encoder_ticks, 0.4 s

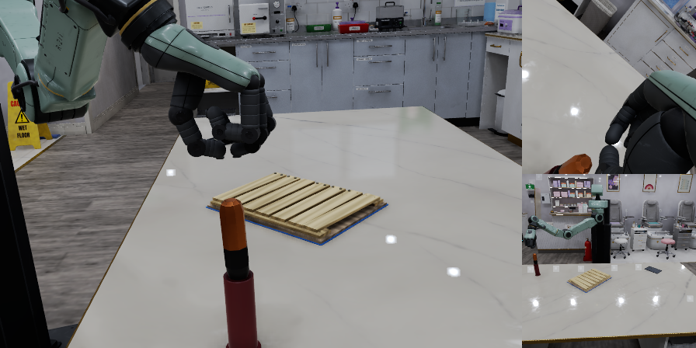R joints 44 63 63 31 -99 -47, 692 -433 267, 4 -4 -100, 97 24 3, 0, tips 22 45 128, 25 68 131, 8 52 89, -13 49 80. Torso joints 521. Base. Camera 870 -999 445, -23 92 -32, 97 22 -5
2548,2766,2760,2398,919,1518,0,22,45,128,25,68,131,8,52,89,-13,49,80,521,0,0,2048

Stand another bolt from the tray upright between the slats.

2503,2699,2880,2398,877,1566,0,22,45,129,24,69,131,8,53,89,-13,48,80,521,0,0,2048
